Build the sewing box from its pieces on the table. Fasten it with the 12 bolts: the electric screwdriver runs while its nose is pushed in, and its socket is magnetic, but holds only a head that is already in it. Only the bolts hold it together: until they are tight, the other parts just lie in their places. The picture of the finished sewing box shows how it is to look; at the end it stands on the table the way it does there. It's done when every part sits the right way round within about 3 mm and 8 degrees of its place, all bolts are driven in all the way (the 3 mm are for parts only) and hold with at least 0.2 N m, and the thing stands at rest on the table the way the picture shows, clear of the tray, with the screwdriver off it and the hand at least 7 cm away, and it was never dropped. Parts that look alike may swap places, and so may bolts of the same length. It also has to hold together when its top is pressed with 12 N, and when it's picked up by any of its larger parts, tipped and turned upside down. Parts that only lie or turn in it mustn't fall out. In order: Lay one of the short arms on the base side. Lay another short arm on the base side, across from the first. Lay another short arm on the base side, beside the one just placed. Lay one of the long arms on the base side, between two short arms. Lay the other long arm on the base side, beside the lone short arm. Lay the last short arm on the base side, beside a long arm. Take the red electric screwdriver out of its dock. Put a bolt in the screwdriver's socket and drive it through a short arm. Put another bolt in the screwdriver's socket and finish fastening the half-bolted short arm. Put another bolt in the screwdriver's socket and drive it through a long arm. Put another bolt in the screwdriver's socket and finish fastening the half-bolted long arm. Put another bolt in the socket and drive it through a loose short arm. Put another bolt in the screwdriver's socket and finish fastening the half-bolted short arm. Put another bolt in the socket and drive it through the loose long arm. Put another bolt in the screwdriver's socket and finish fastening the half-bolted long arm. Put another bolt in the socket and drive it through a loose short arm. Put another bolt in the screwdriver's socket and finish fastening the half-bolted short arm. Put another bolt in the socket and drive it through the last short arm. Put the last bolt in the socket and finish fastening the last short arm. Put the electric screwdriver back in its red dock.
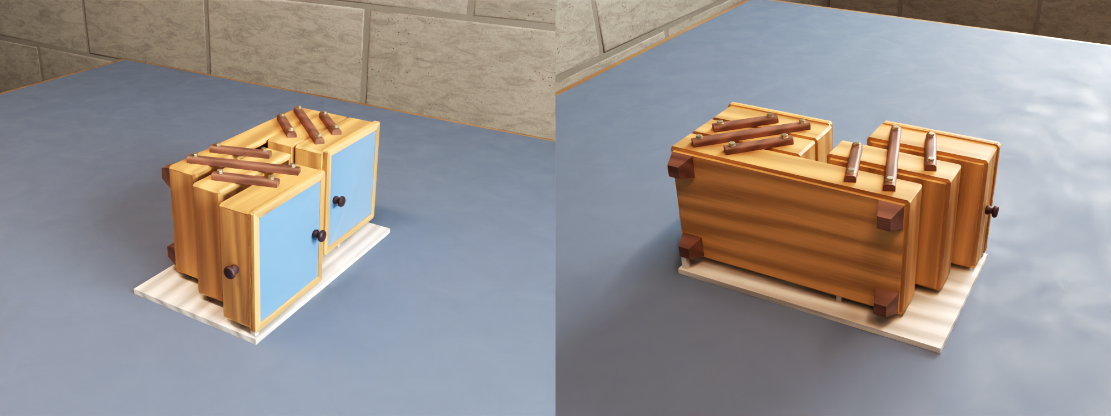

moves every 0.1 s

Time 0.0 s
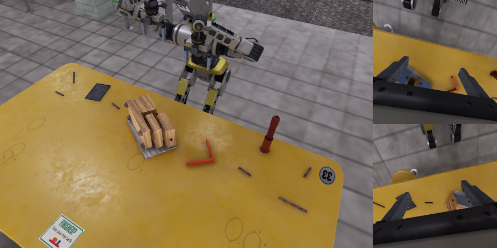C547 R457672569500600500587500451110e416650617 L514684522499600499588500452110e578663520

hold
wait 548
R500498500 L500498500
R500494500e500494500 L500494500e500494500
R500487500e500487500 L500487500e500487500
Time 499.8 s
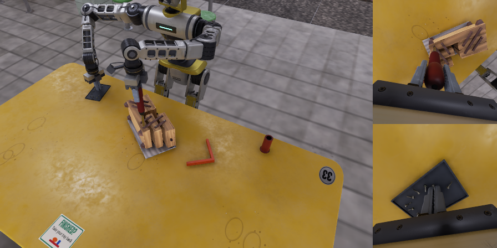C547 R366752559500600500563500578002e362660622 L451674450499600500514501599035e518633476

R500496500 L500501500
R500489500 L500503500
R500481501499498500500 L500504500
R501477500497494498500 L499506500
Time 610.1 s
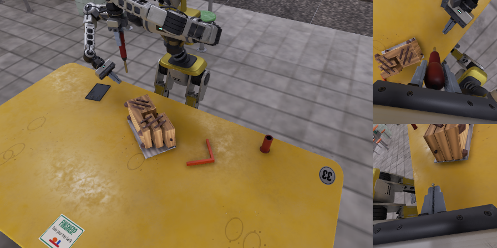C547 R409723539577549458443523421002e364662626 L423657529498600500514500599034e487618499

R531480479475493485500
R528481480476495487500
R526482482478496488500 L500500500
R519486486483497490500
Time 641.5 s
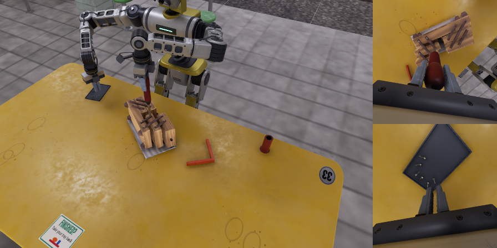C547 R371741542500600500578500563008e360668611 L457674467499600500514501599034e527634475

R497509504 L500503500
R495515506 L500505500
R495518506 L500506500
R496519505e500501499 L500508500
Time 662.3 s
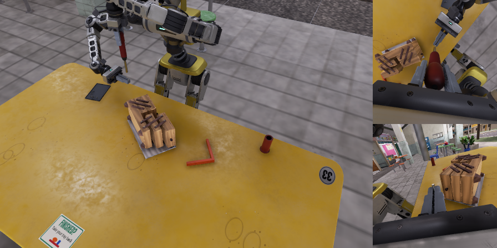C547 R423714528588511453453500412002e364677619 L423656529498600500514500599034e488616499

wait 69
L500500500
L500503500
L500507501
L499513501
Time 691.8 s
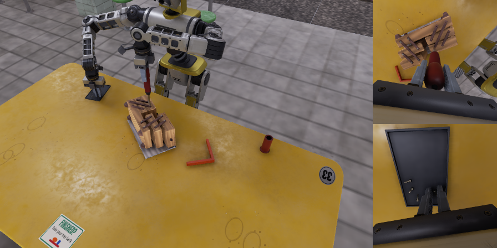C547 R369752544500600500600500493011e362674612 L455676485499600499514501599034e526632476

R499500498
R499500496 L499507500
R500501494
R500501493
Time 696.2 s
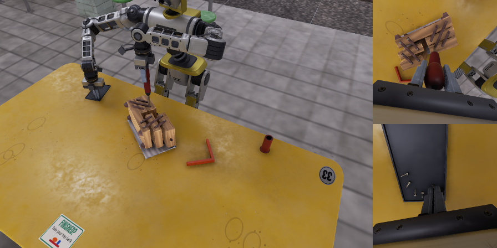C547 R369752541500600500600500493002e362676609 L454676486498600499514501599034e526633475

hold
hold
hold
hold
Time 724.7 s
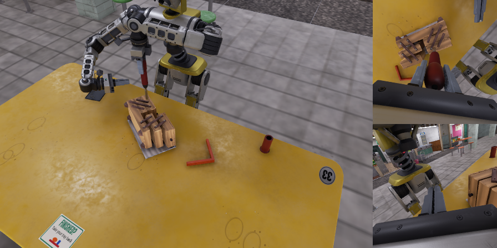C547 R423713529595512529529500404002e369691583 L451667490498600500514501599034e522628477

L478485531
L475487535
L473489537e468485516
L472488537
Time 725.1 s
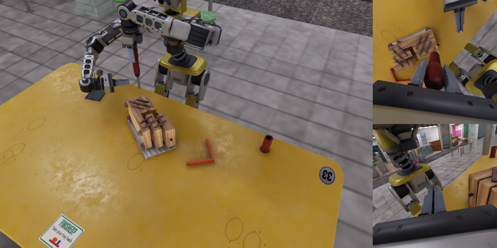C547 R423713529595512529529500404002e369691583 L440662505498600500514501599034e510623483

L472488537
L473487537
L474487538
L475489535
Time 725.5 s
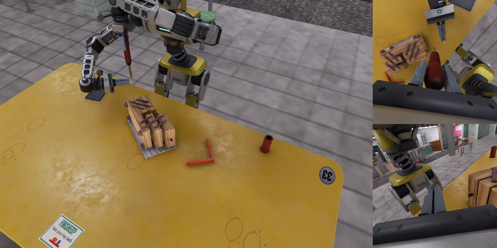C547 R423713529595512529529500404002e369691583 L428657521498600499514501599034e496618492

L480494529
L486498520
L492501510
L496501504
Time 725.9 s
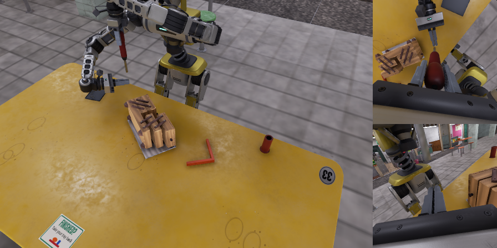C547 R423713529595512529529500404002e369691583 L423656529498600499514501599034e488616499

hold
hold
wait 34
L500500500
L500503501
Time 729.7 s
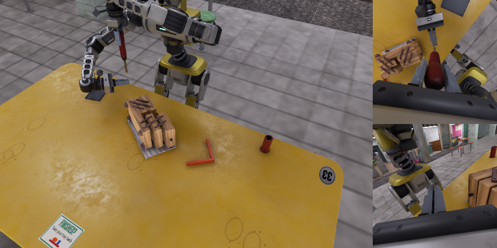C547 R423713529595512529529500404002e369691583 L423656529498600500514501599034e488616499

L501506501
L500512501
L500517501
L499518501
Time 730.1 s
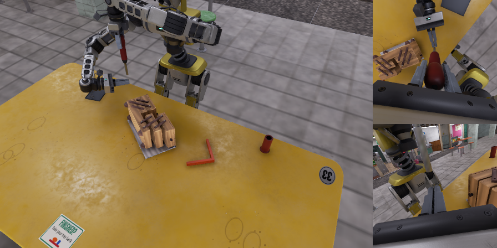C547 R423713529595512529529500404002e369691583 L423662529498600500514501599034e488619498

L499516500
L500512501
L501508501
L500505500
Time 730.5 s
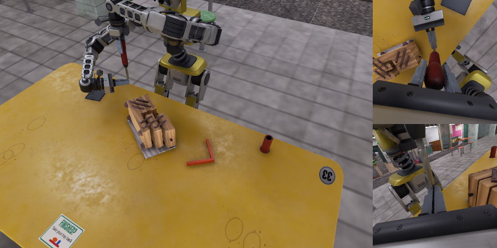C547 R423713529595512529529500404002e369691583 L422667530498600500514501599034e487621496

L500505500
R500499500 L500507500
L501508501
L501508500
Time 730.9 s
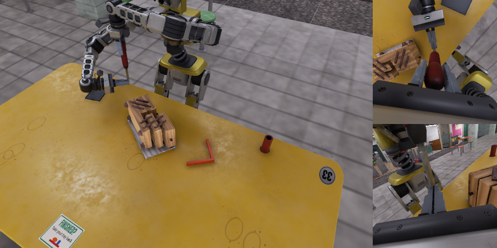C547 R423714529595513529529500404001e369691584 L423669530498600500514501599034e487622496

L500507500
L499506500
hold
hold
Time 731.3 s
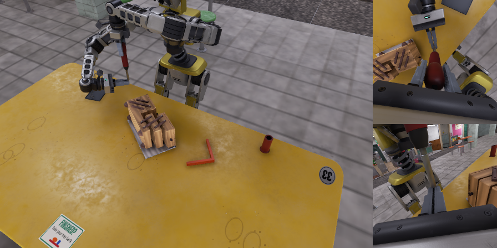C547 R423714529595513529529500404002e369691584 L422670529498600499514501599034e487622496

L500502500
L500500500
L499498500
L500498501
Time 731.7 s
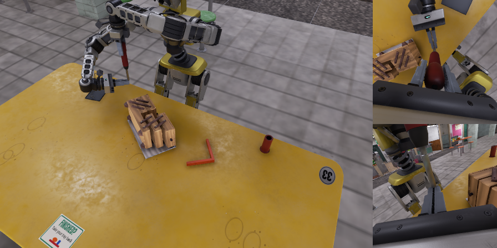C547 R423714529595512529529500404002e369691583 L422670529498600500514501599034e487622496

L500499501
hold
hold
hold
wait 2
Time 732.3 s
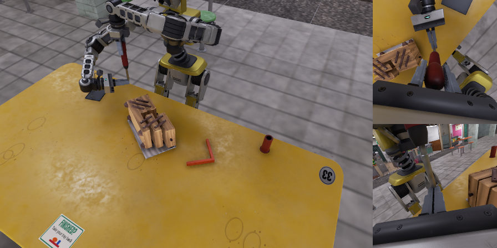C547 R423714529595512529529500404001e369691583 L423669529498600499514501599034e487622496

hold
hold
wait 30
R500500500500500499514
R500500500500500499513
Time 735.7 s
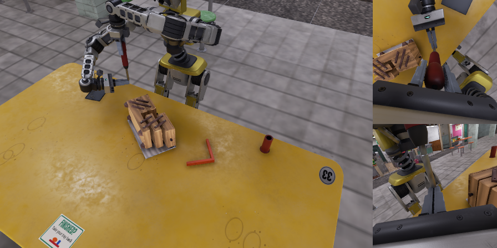C547 R423714529595512529529500404009e369691583 L423669529498600499514501599034e487622496

hold
hold
hold
hold
R498500499 L500498500
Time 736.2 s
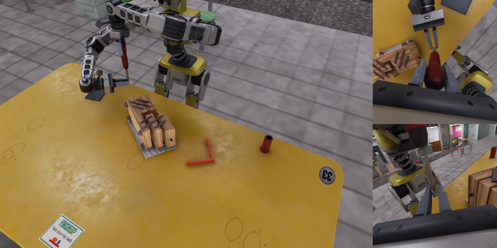C547 R423714529595511529529500404014e369691583 L422670530498600500514501599034e487622496

R494500498 L500497500
R488501497502501502500 L500494500
R482503497504502505500 L500491500
R478505499507503509500 L501490496
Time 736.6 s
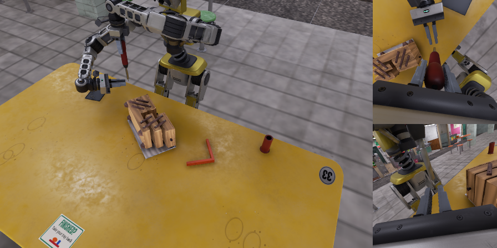C547 R417714528595514528527505404014e369690583 L422667529498600500514501599034e487621496

R477507501512505514500 L503490491
R478509504516506519500 L505492481
R479510506518507522500 L507495471
R480510507519508523500 L510499463
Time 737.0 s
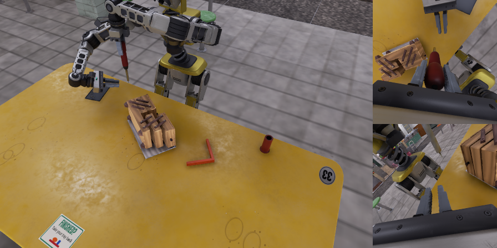C547 R408718530590535525513534407014e365684586 L425665520498600500514501599034e491621493

R479510508519509523500 L512501458
R479509507518510522500 L512502457
R479509507517512522500 L511503457
R479510507516515522500 L509504461
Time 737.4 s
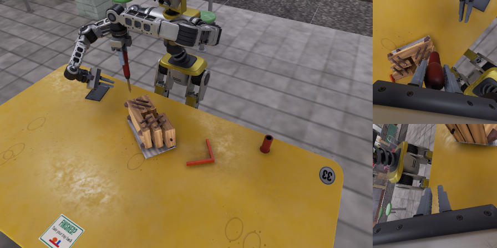C547 R399722533579557523483557420014e362678590 L430666501498600500514501599034e499624486

R478511507515516522500 L507504469
R477511507514517522500 L505504479
R476510507513518521500 L503504489
R476509507512520521500e496485514 L501503496
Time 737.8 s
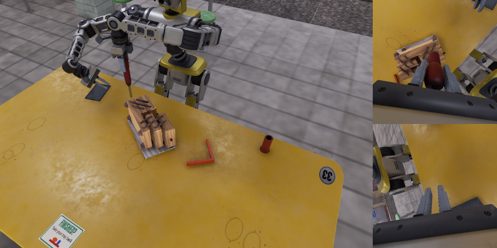C547 R389727536563575518445560442014e360673596 L432669494498600500514501599034e503627483

R476509506511521521500
R477509506509521520500
R478508507508522520500
R477508507507523519494
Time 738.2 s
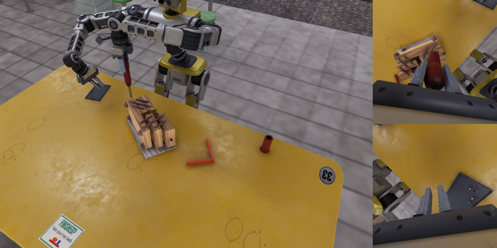C547 R379731539543590512415545472013e359668602 L432669493498600500514501599034e503627483

R476507507506524518500
R475507507504525518500
R476506507502525518500
R476507506500525517500
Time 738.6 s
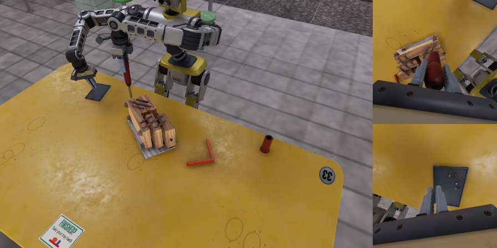C547 R368734542521598504403521508006e359665609 L432669494498600500514501599034e503627483

R477508505499525516500
R479509505500523515500
R483511505500518512500
R489511504500512508500
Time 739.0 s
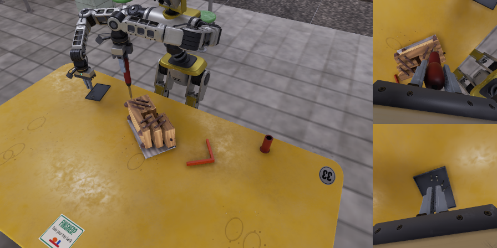C547 R360738544502600500407502537006e360664613 L432669494498600500514501599034e503627483

R495510502500506504500
R498507501
hold
R500500500500500500500
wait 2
